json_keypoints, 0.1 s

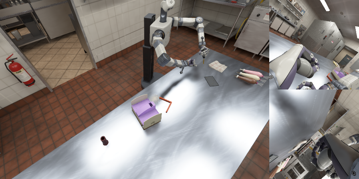R 537 -128 102, 94 33 -11, -34 87 -36, 0, tips 18 38 107, 19 51 108, 7 44 70, -10 41 63, -21 40 56. L 539 -115 242, -33 -94 -10, -90 34 -26, 0, tips 17 -32 122, 21 -40 122, 5 -34 118, -10 -39 75, -22 -37 73. Base. Camera 531 -1477 1075, -36 56 -75, 88 47 -7
{"right": {"points": [424.0, -167.6, 114.6, 540.2, -137.2, 105.5, 533.3, -119.8, 98.3], "thumb": [17.8, 38.3, 106.7], "index": [19.1, 51.3, 107.9], "middle": [6.5, 43.6, 70.5], "ring": [-9.7, 40.6, 62.6], "little": [-21.3, 39.6, 56.4]}, "left": {"points": [578.5, -2.1, 254.4, 530.2, -111.4, 239.3, 548.3, -118.3, 244.5], "thumb": [17.1, -31.7, 122.3], "index": [21.2, -40.0, 121.6], "middle": [4.6, -33.9, 117.9], "ring": [-9.9, -38.7, 74.8], "little": [-21.6, -37.0, 73.1]}, "base": [0.0, 0.0, 0.000]}

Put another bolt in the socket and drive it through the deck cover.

{"right": {"points": [422.9, -175.2, 113.3, 539.3, -145.1, 105.9, 532.6, -128.0, 97.8], "thumb": [17.7, 40.3, 105.7], "index": [19.1, 49.6, 106.9], "middle": [6.4, 43.6, 70.8], "ring": [-9.8, 40.7, 62.6], "little": [-21.1, 39.6, 56.2]}, "left": {"points": [581.0, -3.4, 247.0, 528.0, -109.9, 228.2, 545.4, -117.7, 234.2], "thumb": [23.2, -50.7, 115.4], "index": [15.4, -25.2, 111.7], "middle": [4.6, -33.2, 117.5], "ring": [-10.0, -39.8, 66.2], "little": [-21.5, -39.5, 59.7]}, "base": [-0.1, -0.1, 0.000]}
